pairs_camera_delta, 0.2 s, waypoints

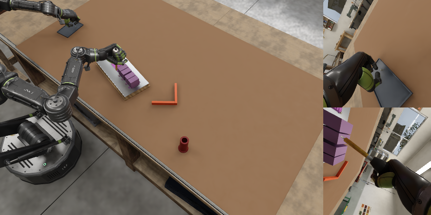R -162 -217 1198, 88 47 -2, 43 -77 47, 0, tips 35 63 103, 20 36 70, 6 35 70, -9 31 64, -22 31 61. L -570 -535 1640, -9 37 92, -77 56 -30, 0, tips 17 -36 106, 18 -58 108, 7 -44 74, -10 -40 66, -21 -39 60. Base. Camera 1863, 0 -54 -84

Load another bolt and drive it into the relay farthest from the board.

R: position x=+22 y=+30 z=-20 rotation rx=-5.0 ry=+5.4 rz=-1.7 thumb thumb_x=-1 thumb_y=+3 thumb_z=-1 index index_x=+1 index_y=+8 index_z=-14 middle middle_x=+0 middle_y=+8 middle_z=-12 ring ring_x=-1 ring_y=+10 ring_z=-10 little little_x=+1 little_y=+10 little_z=-10 | L: position x=+0 y=+0 z=+0 grip=-1 thumb thumb_x=+0 thumb_y=+0 thumb_z=+0 index index_x=+0 index_y=+1 index_z=+0 middle middle_x=+0 middle_y=+0 middle_z=+0 ring ring_x=+0 ring_y=+0 ring_z=-1 little little_x=+0 little_y=+0 little_z=+0 | base forward=+0 left=+0 turn_left=+0.0
